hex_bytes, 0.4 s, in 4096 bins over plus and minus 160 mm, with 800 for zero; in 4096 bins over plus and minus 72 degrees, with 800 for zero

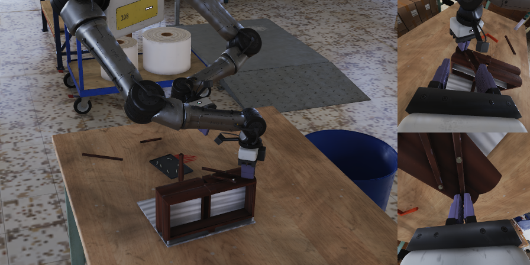R 175 995 1638, 0 100 0, 24 0 97, 6. L 67 900 1765, 60 36 -71, -76 0 -65, 54. Base. Camera 1174, 1 46 89, 100 -2 0

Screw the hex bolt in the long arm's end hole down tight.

7FF802801800801D8FFFD8008008008008008006C4800800800
